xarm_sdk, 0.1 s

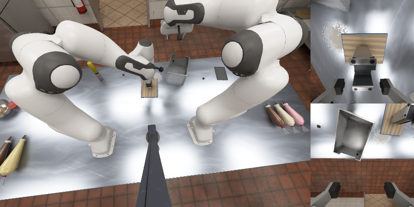R 599 -218 343, 0 0 -100, 0 100 0, 80. L 434 -13 170, 0 0 -100, -99 10 0, 64. Camera -102 -6 889, 39 -4 -92, -11 -99 0
right.set_servo_cartesian([598.7, -218.0, 343.5, -179.8, 0.1, -179.9])
right.set_gripper_position(850)
left.set_servo_cartesian([434.4, -13.2, 170.1, -180.0, -0.1, -95.8])
left.set_gripper_position(680)

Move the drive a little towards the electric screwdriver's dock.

right.set_servo_cartesian([598.7, -218.0, 343.4, -179.8, 0.1, -179.9])
left.set_servo_cartesian([433.4, -13.1, 151.1, -179.9, -0.1, -95.9])
